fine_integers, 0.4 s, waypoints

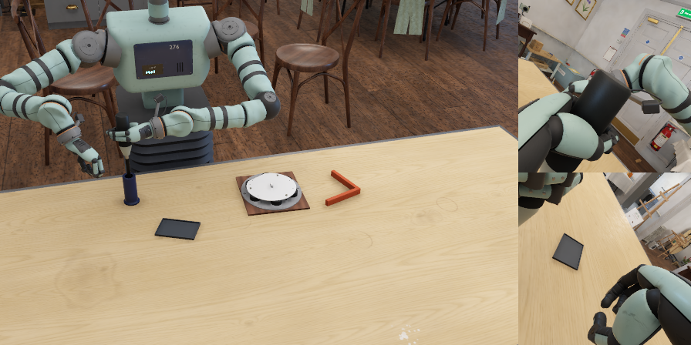R 519 -268 159, 0 0 -100, 76 64 0, 2, tips 14 29 91, 15 50 92, 6 37 62. L 410 -203 231, -49 -86 -15, -87 50 -2, 0, tips 18 -41 101, 18 -49 104, 5 -36 101. Base. Camera 1969 -225 1050, -81 24 -53, 28 96 2
51930,-26799,15900,-13244,-28462,-53,167,1415,2904,9068,1509,4997,9154,568,3666,6212,40960,-20261,23129,8823,-15549,7873,0,1844,-4137,10124,1820,-4938,10383,485,-3642,10124,0,0,0

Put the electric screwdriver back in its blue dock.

51916,-26775,15920,-13245,-28466,-38,189,1422,2884,9072,1488,5005,9149,566,3674,6155,40970,-20294,22529,8848,-15602,7856,0,2027,-5209,9641,1740,-4021,10051,433,-3447,10028,1,3,0
